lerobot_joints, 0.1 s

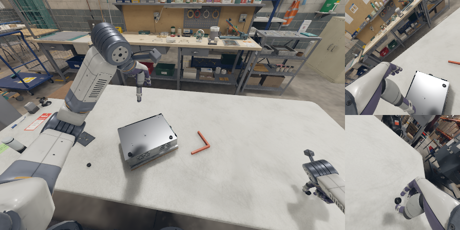R joints 3 56 -14 83 21 -87 107, 407 -616 784, 0 0 -100, -17 -99 0, 15, tips 15 26 124, 15 68 126, 6 44 74, -10 40 66, -22 39 59. L joints 65 33 -32 114 47 -115 44, 549 194 1180, 0 0 -100, -100 0 0, 96, tips 15 12 123, 21 -106 124, 4 -106 125, -13 -107 122, -28 -104 102. Torso joints 751. Base. Camera 131 12 1466, 71 11 -70, 15 -99 0
{"right_j1.pos": 3.1, "right_j2.pos": 56.2, "right_j3.pos": -14.1, "right_j4.pos": 83.1, "right_j5.pos": 21.0, "right_j6.pos": -87.1, "right_j7.pos": 106.9, "right_grip.pos": 16, "right_thumb_x.pos": 15.3, "right_thumb_y.pos": 25.6, "right_thumb_z.pos": 124.2, "right_index_x.pos": 15.1, "right_index_y.pos": 68.5, "right_index_z.pos": 125.5, "right_middle_x.pos": 6.3, "right_middle_y.pos": 43.5, "right_middle_z.pos": 74.2, "right_ring_x.pos": -9.7, "right_ring_y.pos": 40.2, "right_ring_z.pos": 66.2, "right_little_x.pos": -21.5, "right_little_y.pos": 39.1, "right_little_z.pos": 59.5, "left_j1.pos": 64.8, "left_j2.pos": 33.3, "left_j3.pos": -32.1, "left_j4.pos": 113.6, "left_j5.pos": 46.7, "left_j6.pos": -115.0, "left_j7.pos": 43.8, "left_grip.pos": 100, "left_thumb_x.pos": 15.0, "left_thumb_y.pos": 12.0, "left_thumb_z.pos": 123.1, "left_index_x.pos": 21.1, "left_index_y.pos": -105.7, "left_index_z.pos": 124.2, "left_middle_x.pos": 4.0, "left_middle_y.pos": -106.2, "left_middle_z.pos": 125.3, "left_ring_x.pos": -12.6, "left_ring_y.pos": -106.9, "left_ring_z.pos": 121.5, "left_little_x.pos": -28.1, "left_little_y.pos": -104.4, "left_little_z.pos": 102.2, "t1.pos": 750.7, "forward.pos": 0.0, "left.pos": 0.0, "turn_left.pos": 0.0}

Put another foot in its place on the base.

{"right_j1.pos": 3.4, "right_j2.pos": 55.7, "right_j3.pos": -14.4, "right_j4.pos": 82.4, "right_j5.pos": 20.5, "right_j6.pos": -86.6, "right_j7.pos": 106.9, "right_grip.pos": 16, "right_thumb_x.pos": 15.2, "right_thumb_y.pos": 25.7, "right_thumb_z.pos": 124.2, "right_index_x.pos": 15.0, "right_index_y.pos": 68.7, "right_index_z.pos": 125.5, "right_middle_x.pos": 6.3, "right_middle_y.pos": 43.6, "right_middle_z.pos": 74.1, "right_ring_x.pos": -9.7, "right_ring_y.pos": 40.1, "right_ring_z.pos": 65.8, "right_little_x.pos": -21.5, "right_little_y.pos": 39.1, "right_little_z.pos": 59.5, "left_j1.pos": 64.8, "left_j2.pos": 33.4, "left_j3.pos": -32.1, "left_j4.pos": 113.6, "left_j5.pos": 46.7, "left_j6.pos": -115.0, "left_j7.pos": 43.8, "left_grip.pos": 100, "left_thumb_x.pos": 15.0, "left_thumb_y.pos": 12.0, "left_thumb_z.pos": 123.1, "left_index_x.pos": 21.1, "left_index_y.pos": -105.7, "left_index_z.pos": 124.2, "left_middle_x.pos": 4.0, "left_middle_y.pos": -106.2, "left_middle_z.pos": 125.3, "left_ring_x.pos": -12.6, "left_ring_y.pos": -106.9, "left_ring_z.pos": 121.5, "left_little_x.pos": -28.2, "left_little_y.pos": -104.4, "left_little_z.pos": 102.2, "t1.pos": 750.7, "forward.pos": 0.0, "left.pos": -0.1, "turn_left.pos": 0.0}
